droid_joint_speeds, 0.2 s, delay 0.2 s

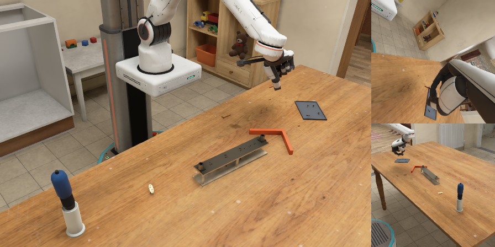R joints -2 30 95 -104 -92 55, 585 191 132, 20 32 -93, -59 79 14, 0, tips 24 57 154, 27 74 156, 9 63 94, -14 59 84, -31 58 76. Torso joints 448. Base. Camera 1178 -887 717, -60 58 -55, 69 72 1

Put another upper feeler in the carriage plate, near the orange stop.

[0.46, 0.06, -0.02, 0.22, -0.07, -0.58, 1.00, 0.000, 0.000, 0.000, 0.000, 0.000, 0.000, 0.000, 0.000, 0.000, 0.000, 0.000, 0.000, 0.000, 0.000, 0.000, 0.000, 0.000, 0.000, 0.00]
